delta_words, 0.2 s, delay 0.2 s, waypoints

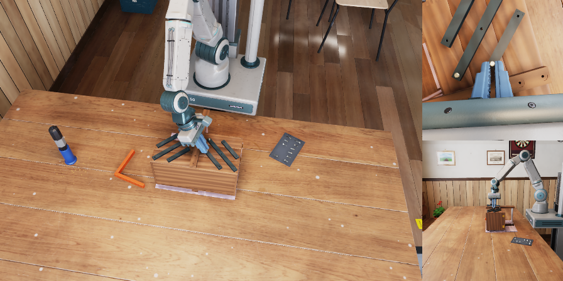R -20 978 707, 40 91 -14, -38 2 -92, 6. Base. Camera 1937, 0 80 60, 100 0 0

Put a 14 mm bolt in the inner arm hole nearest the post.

R down 1 tipaway 0 open 14 B500500500
